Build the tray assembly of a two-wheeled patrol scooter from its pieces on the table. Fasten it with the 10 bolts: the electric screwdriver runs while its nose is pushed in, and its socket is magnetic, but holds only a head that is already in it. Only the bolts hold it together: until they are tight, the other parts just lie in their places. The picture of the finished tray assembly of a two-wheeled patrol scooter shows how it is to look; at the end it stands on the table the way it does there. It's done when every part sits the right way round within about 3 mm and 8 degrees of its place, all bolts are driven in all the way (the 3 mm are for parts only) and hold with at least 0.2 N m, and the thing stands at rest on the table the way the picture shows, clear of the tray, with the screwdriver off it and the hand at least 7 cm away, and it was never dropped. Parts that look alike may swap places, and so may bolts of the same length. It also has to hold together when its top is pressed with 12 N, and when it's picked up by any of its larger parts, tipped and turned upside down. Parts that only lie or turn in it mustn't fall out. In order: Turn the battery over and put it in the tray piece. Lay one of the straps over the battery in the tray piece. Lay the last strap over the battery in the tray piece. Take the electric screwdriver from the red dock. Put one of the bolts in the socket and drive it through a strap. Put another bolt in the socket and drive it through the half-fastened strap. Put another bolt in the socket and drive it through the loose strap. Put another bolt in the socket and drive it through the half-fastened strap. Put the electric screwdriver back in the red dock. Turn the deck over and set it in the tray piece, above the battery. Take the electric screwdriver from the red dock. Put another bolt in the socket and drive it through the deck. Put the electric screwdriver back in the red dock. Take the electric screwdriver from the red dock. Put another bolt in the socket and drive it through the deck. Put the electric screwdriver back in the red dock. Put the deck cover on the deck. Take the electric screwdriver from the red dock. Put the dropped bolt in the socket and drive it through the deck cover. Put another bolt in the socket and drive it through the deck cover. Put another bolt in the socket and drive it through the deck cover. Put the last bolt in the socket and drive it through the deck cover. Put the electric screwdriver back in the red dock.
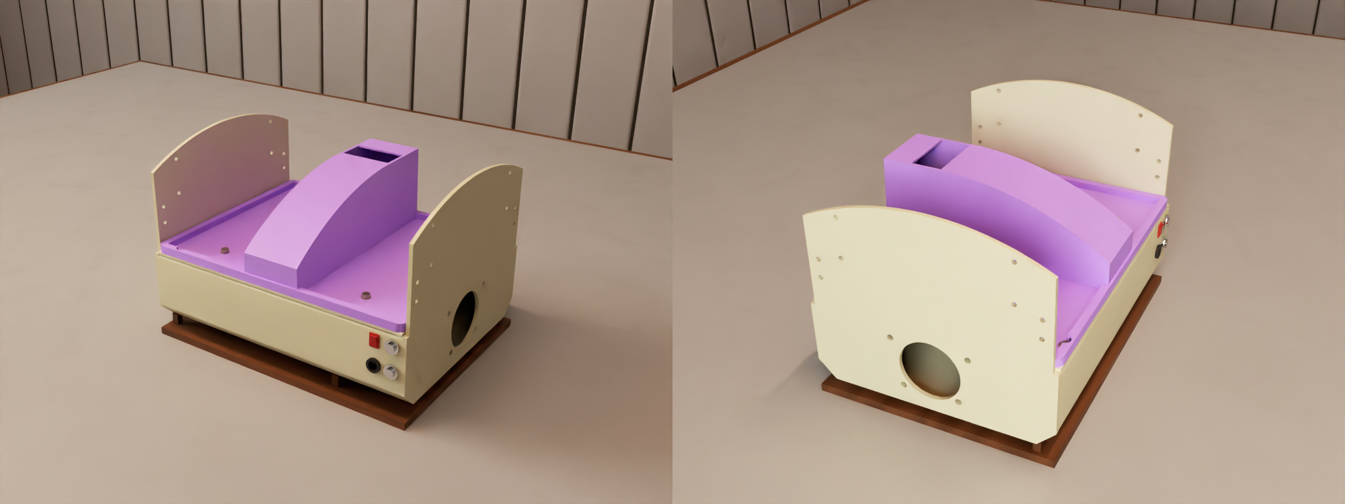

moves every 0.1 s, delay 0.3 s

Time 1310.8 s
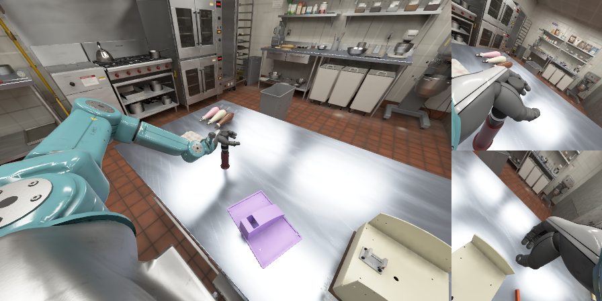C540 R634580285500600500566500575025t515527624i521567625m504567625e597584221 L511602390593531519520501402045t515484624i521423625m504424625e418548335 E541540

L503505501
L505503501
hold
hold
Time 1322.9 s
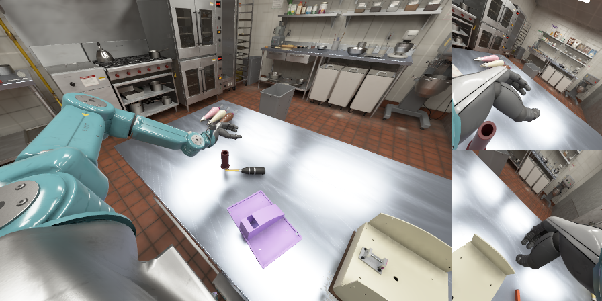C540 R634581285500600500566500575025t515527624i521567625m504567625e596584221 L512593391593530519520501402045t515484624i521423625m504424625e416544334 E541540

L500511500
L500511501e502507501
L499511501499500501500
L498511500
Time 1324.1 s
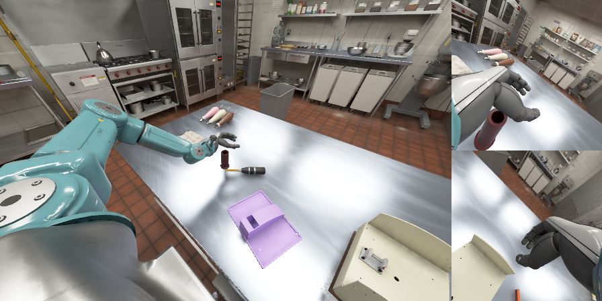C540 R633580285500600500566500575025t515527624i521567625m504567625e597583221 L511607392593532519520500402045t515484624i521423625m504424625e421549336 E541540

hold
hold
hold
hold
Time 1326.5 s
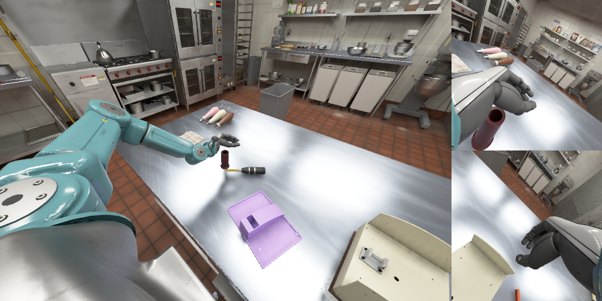C540 R633580285500600500566500575025t515527624i521567625m504567625e597583221 L512608392593533519520500402007t515465624i521442625m504444625e422550337 E541540

Lt500496500
Lt500496499i499504499m500502500
Lt502482493i498513495m501506497
Lt504468484i497522489m501510494
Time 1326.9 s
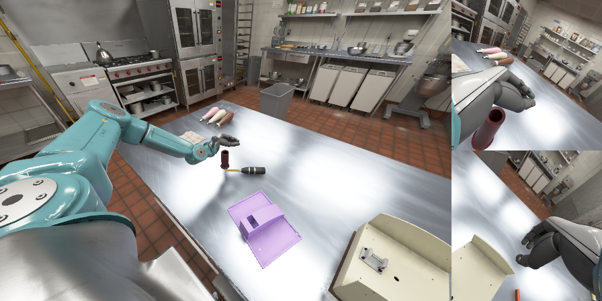C540 R633580285500600500566500575025t515527624i521567625m504567625e597583221 L512608392593533519520500402000t515461624i521448626m504449625e422550337 E541540

Lt506461476i497528484m501513492
hold
hold
Lt507466478m501511493
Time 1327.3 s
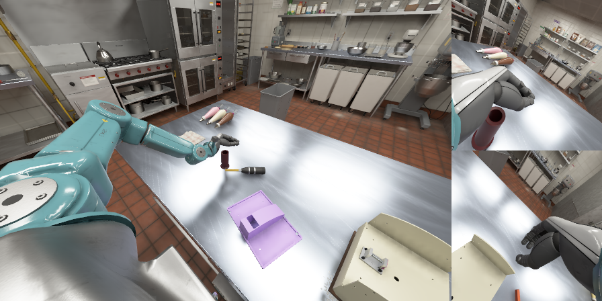C540 R633580285500600500566500575025t515527624i521567625m504567625e597583221 L512608392593533519520500402000t515456623i521450625m505452624e422550337 E541540

hold
Lt504478489i497518491m501506497
hold
Lm500506496
Lt504482491i498514493m500503497
Lt502502499i499495500m500489501
Lt502523502i501480500m499476503
Lt502528502i503477500m499475502
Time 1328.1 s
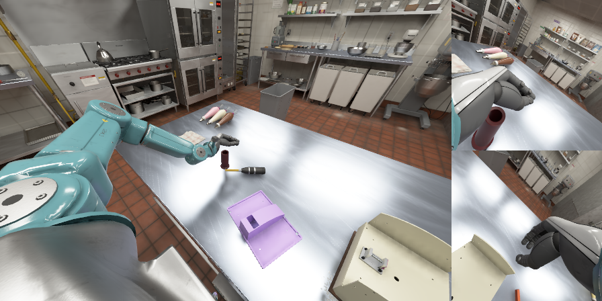C540 R633580285500600500566500575025t515527624i521567625m504567625e597583221 L512608392593533519520500402000t514454623i522450625m504453624e422550337 E541540

Li501480500m500481500
hold
hold
hold
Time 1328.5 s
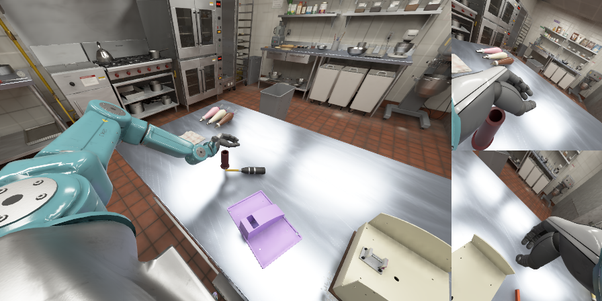C540 R633580285500600500566500575025t515527624i521567625m504567625e597583221 L512608392593533519520500402024t515471624i521433626m503432626e422550337 E541540

hold
hold
hold
hold
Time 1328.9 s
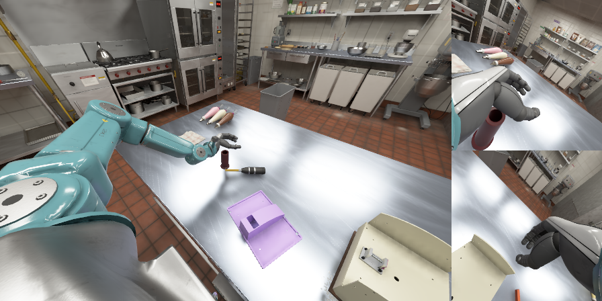C540 R633580285500600500566500575025t515527624i521567625m504567625e597583221 L512608392593533519520500402045t515483624i521423626m504423625e422550337 E541540

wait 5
L499500500
L496499501
L495498501
L498499502
L501500502
L503501501
L504501500
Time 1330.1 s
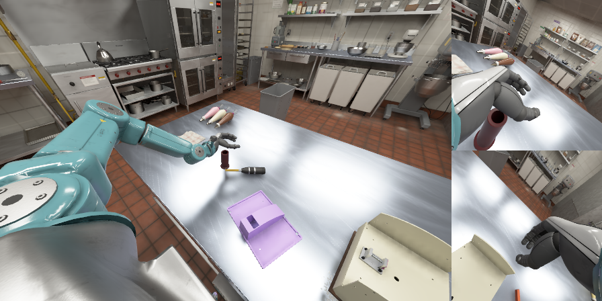C540 R633580285500600500566500575025t515527624i521567625m504567625e597583221 L511607392593532519520500402045t515483624i521423626m504423625e421549336 E541540

hold
hold
hold
hold
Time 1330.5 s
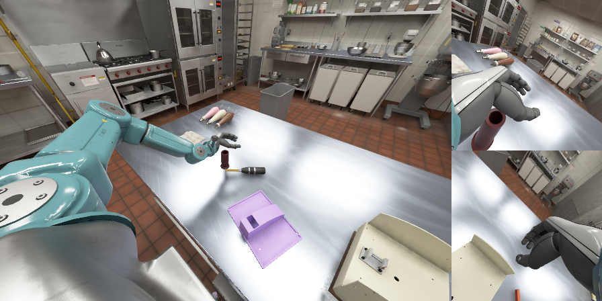C540 R633580285500600500566500575025t515527624i521567625m504567625e597583221 L512607393593532519520500402045t515483624i521423626m504423625e422550337 E541540

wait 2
Lt500496500i500504500m500503500
Lt500494500i500505500m500505500
Li500506500m500505500
Lt500496500i500506500m500505500
Lt500496500i500506500m500505500
Li500506500m500505500
Lt499496500i500506500m500505500
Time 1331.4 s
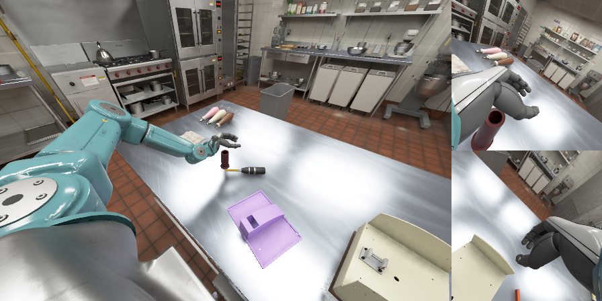C540 R633580285500600500566500575025t515527624i521567625m504567625e597583221 L512607393593533519520500402035t516478624i521428626m504427625e422550337 E541540

Lt499496500i500506500m500505500
Lt500496500i500506500m500505500
Lt500495500i500506500m500505500
Lt500495500i500506500m500505500
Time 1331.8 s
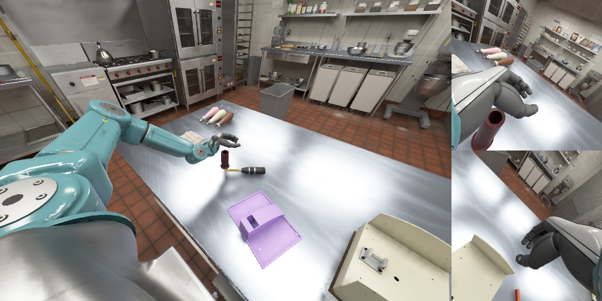C540 R633580285500600500566500575025t515527624i521567625m504567625e597583221 L512607393593533519520500402025t515474624i521435626m504433625e422550337 E541540

Lt500495500i500507500m500505500
Lt500495500i500507500m500505500
Lt500495500m500505500
Lt500495500m500505500
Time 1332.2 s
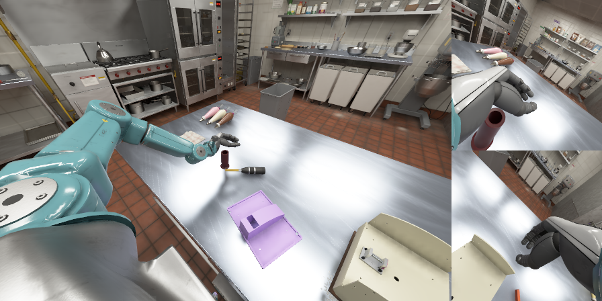C540 R633580285500600500566500575025t515527624i521567625m504567625e597583221 L512607393593533519520500402012t515468624i521443626m504439625e422550337 E541540

Lt500495500m500505500
Lt500495500m500504500
Lt500495498i500504498m500502499
Lt502481493i499512495m501506497
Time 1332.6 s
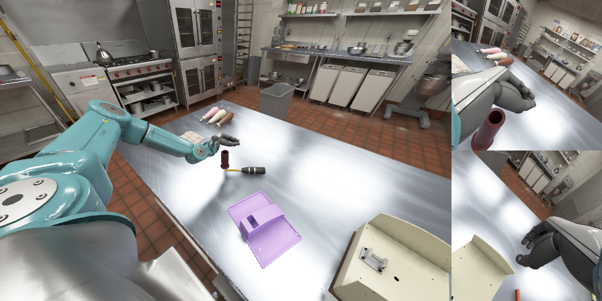C540 R633580285500600500566500575025t515527624i521567625m504567625e597583221 L512607393593533519520500402000t515463625i521449626m504446625e422550337 E541540

Lt504469484i498521489m501510494
Lt506461476i497527484m501513492
hold
Lt507465478m501511493
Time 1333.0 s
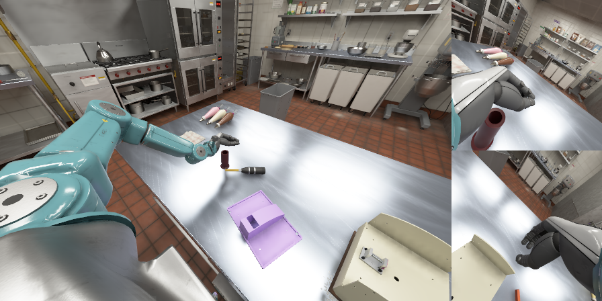C540 R633580285500600500566500575025t515527624i521567625m504567625e597583221 L512607393593533519520500402000t515458624i521450625m504450624e422550337 E541540

hold
hold
Lt507469481i497524486m502510495
hold
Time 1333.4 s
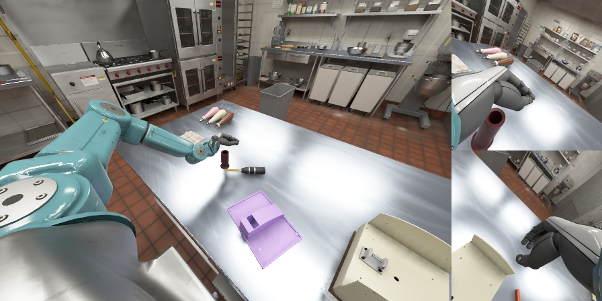C540 R633580285500600500566500575025t515527624i521567625m504567625e597583221 L512607393593533519520500402000t513453622i521451625m504452623e422550337 E541540

Lt507470482i497523487
Lt505481490i498514492m501503497
Lt503507501i500492500m500487501
Lt502527503i500476502m500478502
Lt501530503i500479501m500479502
Lt500523501i499481500m501483501
hold
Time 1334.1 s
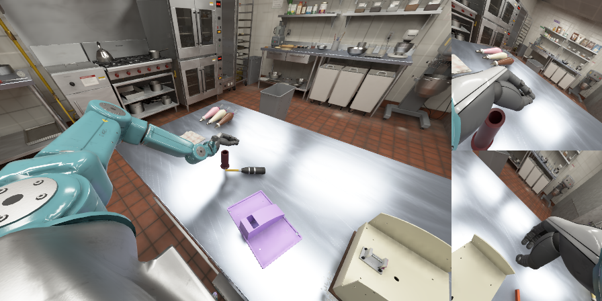C540 R633580285500600500566500575025t515527624i521567625m504567625e597583221 L512607393593533519520500402000t514454622i522448625m503449624e422550337 E541540

hold
Li500499500
hold
hold
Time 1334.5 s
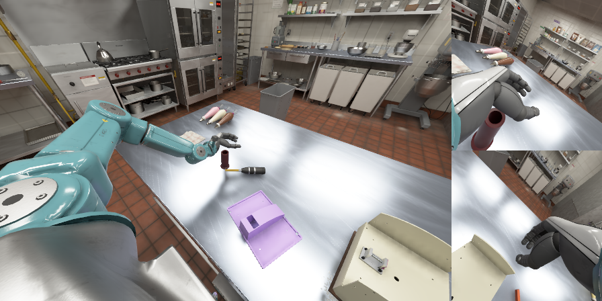C540 R633580285500600500566500575025t515527624i521567625m504567625e597583221 L512607393593533519520500402042t515482624i521424626m504425626e422550337 E541540

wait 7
L498500500
L495499501
L497499502
L502500502501500500500
L504501502
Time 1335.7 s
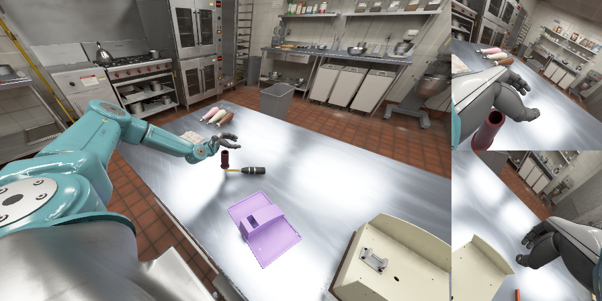C540 R633580285500600500566500575025t515527624i521567625m504567625e596583221 L512607393593533519520500402045t515484624i521423626m504423626e422550337 E541540

hold
hold
hold
hold
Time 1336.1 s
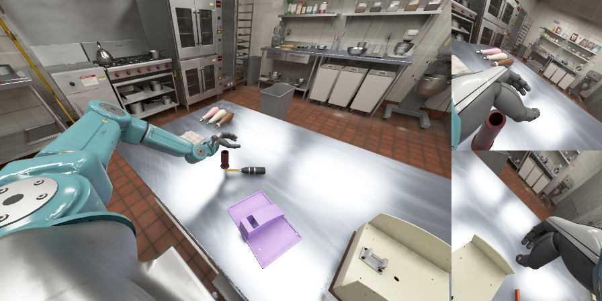C540 R633580285500600500566500575025t515527624i521567625m504567625e596583221 L512607393593532519520500402045t515484624i521423626m504423626e422550337 E541540

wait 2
Lt500495501i500505500m500505500
Li500506500m500506500
Lt500495500i500506500m500506500
Lt500494500i500506500m500506500
Lt500494500i500506500m500506500
Lt500495500i500506500m500506500
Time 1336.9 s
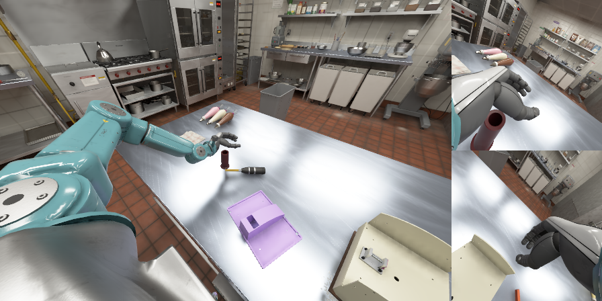C540 R633580285500600500566500575025t515527624i521567625m504567625e597583221 L512607394593532519520500402040t515481625i521426626m504426626e422550337 E541540

Lt500494500i500506500m500506500
Lt500494500i500506500m500506500
Lt500494500i500506500m500506500
Lt500494500i500506500m500506500
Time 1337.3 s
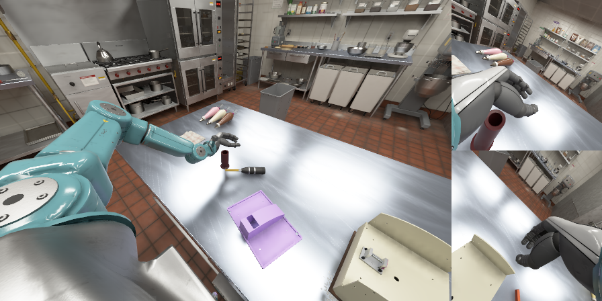C540 R633580285500600500566500575025t515527624i521567625m504567625e597583221 L512607394593532519520500402024t515474625i521435626m504435626e422550337 E541540

Lt500494500i500506500m500506500
Lt500494499i500507499m500506499
Lt500494499i500506499m500506499
Lt500495500
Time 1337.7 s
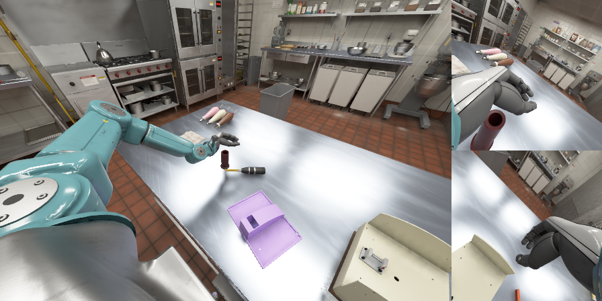C540 R633580285500600500566500575025t515527624i521567625m504567625e597583221 L512607394593532519520500402010t515467625i521442626m504442626e422550337 E541540

Lt500496500m500502500
Lt500498500
Lt501486494i499511496m500505498
Lt503472486i498520491m501509495
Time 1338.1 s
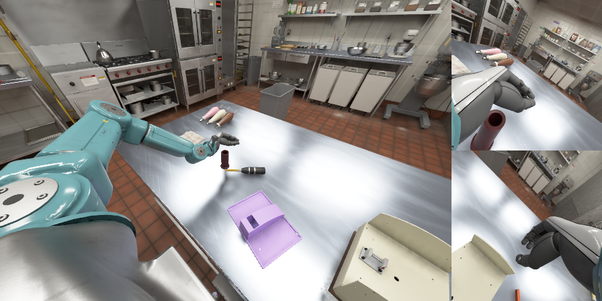C540 R633580285500600500566500575025t515527624i521567625m504567625e597583221 L512607394593532519520500402000t515461624i521448625m504449625e422550337 E541540

Lt506461476i497528484m501513492
hold
hold
hold
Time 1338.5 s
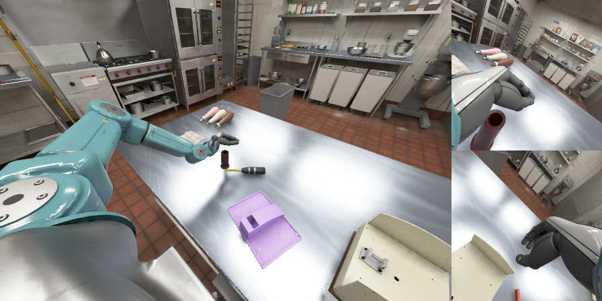C540 R633580285500600500566500575025t515527624i521567625m504567625e597583221 L512607394593532519520500402000t514456623i521450625m505452624e422550337 E541540

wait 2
Lt506470482i497524487m501510494
Lt506471484i497522488m501509495
Lt504485492i498510494m500499498
Lt503511501i501488501m500484502
Lt502529503i501478501m501472502
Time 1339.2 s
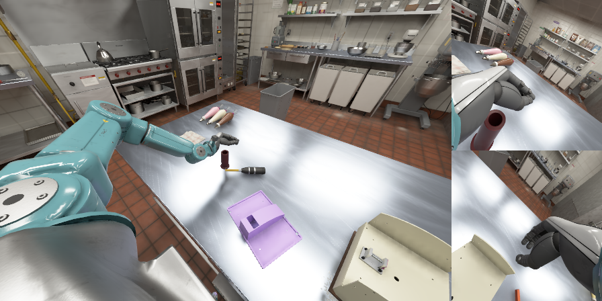C540 R633580285500600500566500575025t515527624i521567625m504567625e597583221 L512607394593532519520500402000t514453622i521451625m504452624e422550337 E541540

Lt501530503i501477501m501476502
Lt500520501i500483500m502485500
Lm501495500
hold
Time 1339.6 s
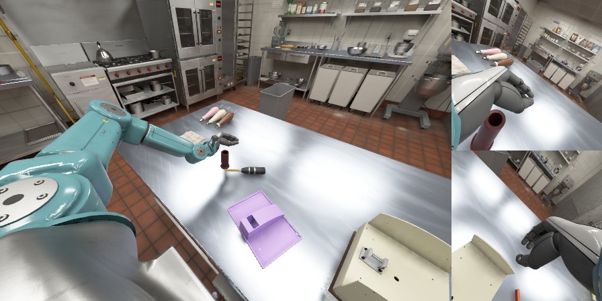C540 R633580285500600500566500575025t515527624i521567625m504567625e597583221 L512607394593532519520500402009t515463623i521440626m503438625e422550337 E541540

hold
hold
hold
hold
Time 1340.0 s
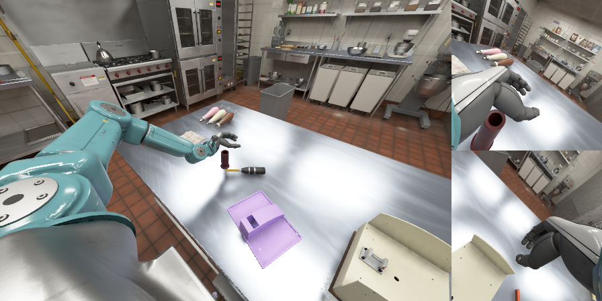C540 R633580285500600500566500575025t515527624i521567625m504567625e597583221 L512607394593532519520500402043t515482624i521424626m504424625e422550337 E541540

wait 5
L499500500
L497499501
L495499501
L499499501
L503500501
L504500501
hold
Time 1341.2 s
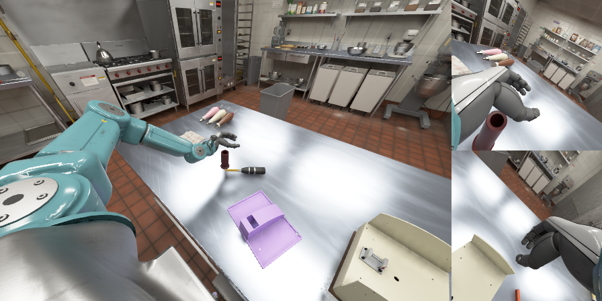C540 R633580285500600500566500575025t515527624i521567625m504567625e597583221 L511607394593532519520500402044t515483624i521423626m504423625e421550336 E541540

L500500500
hold
hold
hold
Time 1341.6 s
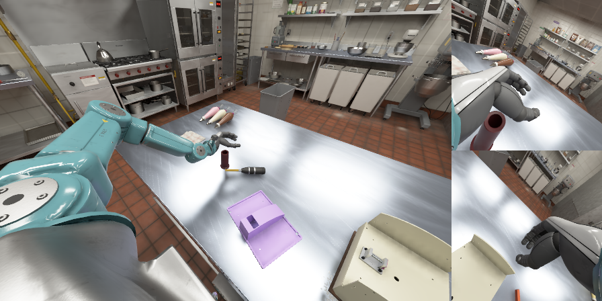C540 R633580285500600500566500575025t515527624i521567625m504567625e597583221 L512607394593532519520500402044t515483624i521423626m504423625e422550337 E541540

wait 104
L500498500
L500489501
L500478501
L499469500499500500500
L498466500
L499472501
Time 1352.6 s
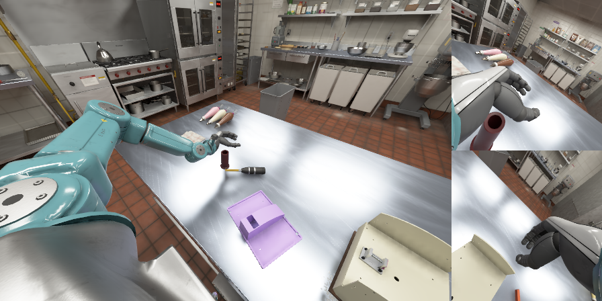C540 R633580285500600500566500575025t515527624i521567625m504567625e597583221 L512605394593532519520500402044t515483624i521423626m504423625e421549336 E541540

L500481501
L501491500
hold
hold
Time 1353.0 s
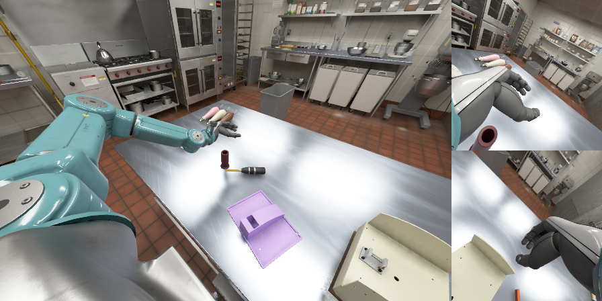C540 R633580285500600500566500575025t515527624i521567625m504567625e597583221 L511592395593533519520500402044t515483624i521423626m504423625e416544334 E541540

hold
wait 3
L503499498501502500500
L510496493501505500500
L519491487501510499500
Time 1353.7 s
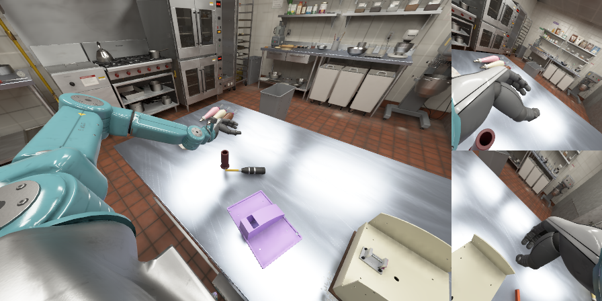C540 R633580285500600500566500575025t515527624i521567625m504567625e597583221 L512590394593533519520500402044t515483624i521423626m504423625e415544334 E541540

L529487479502515499500
L535484470503520499500
L539481462504524500500e506504503
L540479455505527501500
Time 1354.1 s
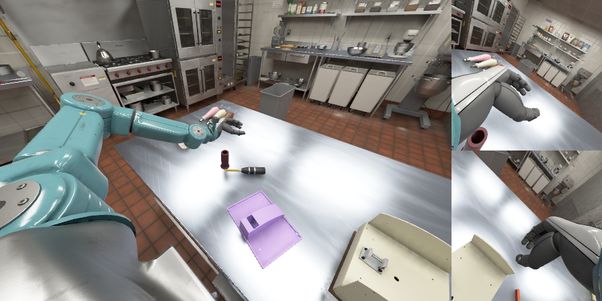C540 R633580285500600500566500575025t515527624i521567625m504567625e597583221 L518587390594532509509501400044t515483624i521423626m504423625e416544334 E541540

L538480448506529503500
L533481443508531505500
L527484442511532507500
L518489444513531509500e510511503
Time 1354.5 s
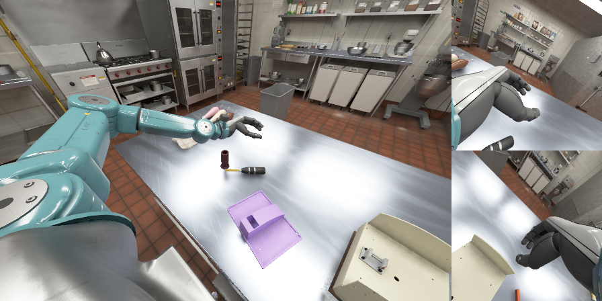C540 R633580285500600500566500575025t515527624i521567625m504567625e597583221 L534579371592533477473508404044t515483624i521423626m504423625e419545336 E541540

L510493449515529512500e510512503
L502498459518525514500e511512503
L496502472519521516500e511512503
L490503485520516517500e510512502
